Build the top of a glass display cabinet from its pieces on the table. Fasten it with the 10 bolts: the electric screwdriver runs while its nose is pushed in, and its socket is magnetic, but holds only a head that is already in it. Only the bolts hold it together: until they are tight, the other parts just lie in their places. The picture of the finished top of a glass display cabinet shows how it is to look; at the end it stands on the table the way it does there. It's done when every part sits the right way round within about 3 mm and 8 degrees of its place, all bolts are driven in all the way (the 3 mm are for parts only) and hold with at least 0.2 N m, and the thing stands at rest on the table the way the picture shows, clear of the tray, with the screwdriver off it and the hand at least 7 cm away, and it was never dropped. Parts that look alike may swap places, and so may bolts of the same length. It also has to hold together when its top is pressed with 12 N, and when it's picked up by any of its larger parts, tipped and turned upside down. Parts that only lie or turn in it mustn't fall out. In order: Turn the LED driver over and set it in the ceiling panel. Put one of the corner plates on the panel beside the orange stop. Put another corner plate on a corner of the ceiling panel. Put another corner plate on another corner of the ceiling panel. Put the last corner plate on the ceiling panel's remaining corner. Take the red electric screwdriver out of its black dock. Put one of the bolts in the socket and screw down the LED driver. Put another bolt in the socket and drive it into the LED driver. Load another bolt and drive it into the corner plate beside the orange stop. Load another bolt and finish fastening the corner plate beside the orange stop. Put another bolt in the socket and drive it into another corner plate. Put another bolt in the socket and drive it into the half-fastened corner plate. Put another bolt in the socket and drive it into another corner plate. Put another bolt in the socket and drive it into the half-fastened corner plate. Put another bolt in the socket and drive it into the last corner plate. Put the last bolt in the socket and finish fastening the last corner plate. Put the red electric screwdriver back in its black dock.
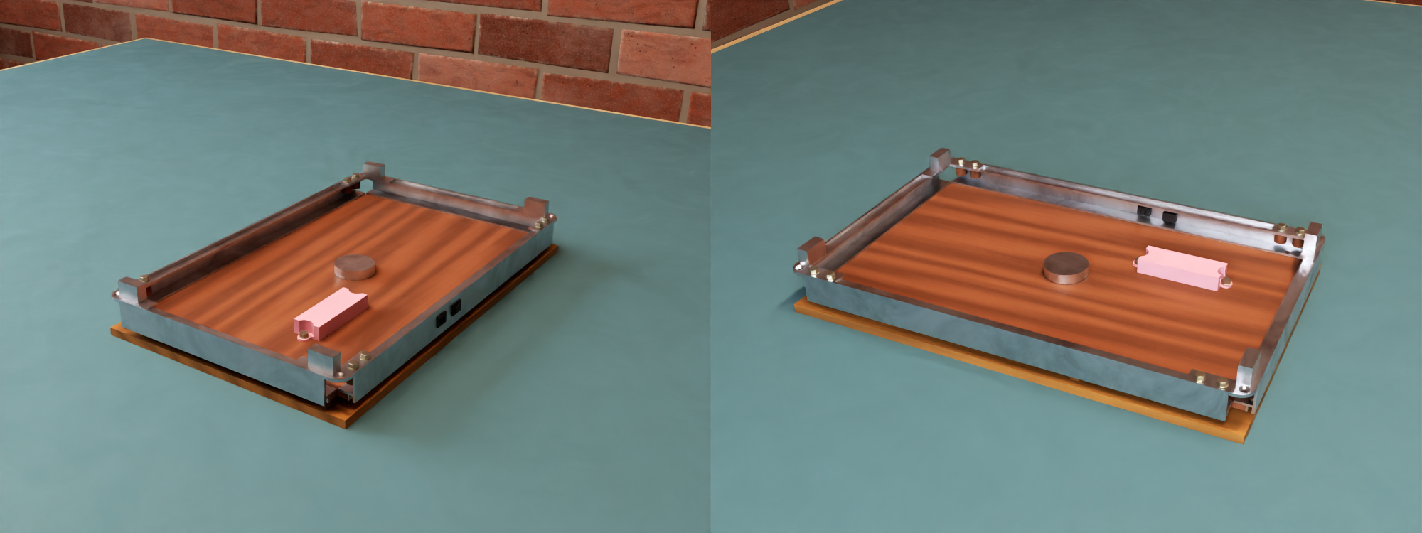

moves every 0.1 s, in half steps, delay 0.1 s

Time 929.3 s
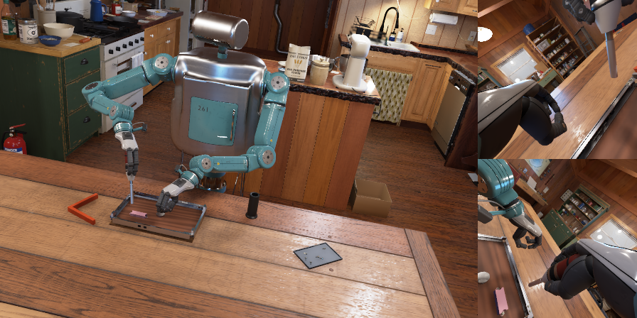C526 R434676568508595470540470414025t515525624i523566625m506566624e374647656 L467703544476590465536542583000t518461606i519447608m506457574e550678623

R599456508511488506500 L602492497507456510500t500496500e550516522
R597456509511486506500 L605488497507456510500t500500499i500502498e561502502
R597456509511486506500 L605486497508454512500t500497498i500504497m500500498e555500501
R594458509508488506500 L602484497508454512500i500505497m501500497
R594458509508488506500 L601482498507454510500i501504498m501500497
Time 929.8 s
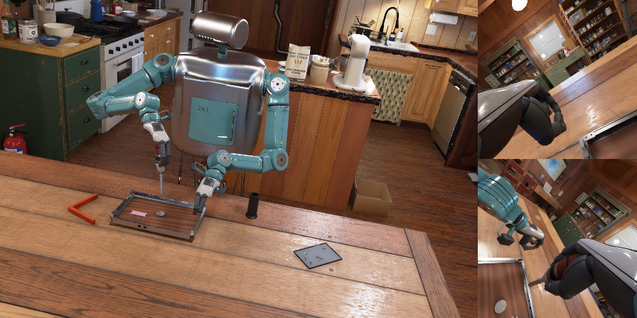C526 R457666570506598479550480416025t515525624i523566625m506566624e385648639 L492700543480590462500539592000t518460606i519449608m506457574e561680626

R592456509511486506500 L602482499507454510500m500500497e519508521
R592454509511486506500 L602486499507452510500m500500497
R591452512511486506500 L602490499508454512500m500500497
R588452514511486506500 L602494502508454512500m500500497e515504516
R587452516510488505500 L603496504507454510500m500500497
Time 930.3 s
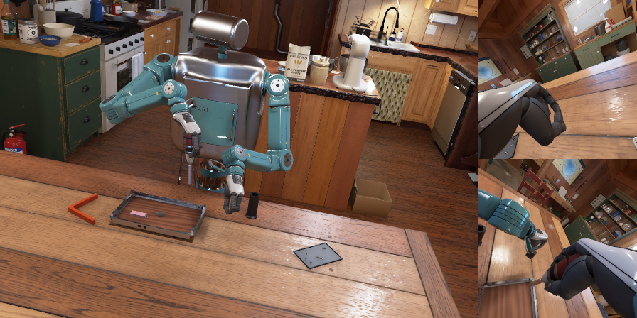C526 R484654574501600490562492422025t515525624i523566625m506566624e409640617 L522696543487591461455529584000t517460606i520449608m507457569e568683633

R580456514508488506500 L602500505505456509500m500500497
R570460512507490505500 L600504506505458509500m500499498
R560462510507490505500 L599510508505460509500m500499498e519502512
R551466508506492503500 L597516509505462509500m500499499
R534476505504494502500 L599524511505462509500
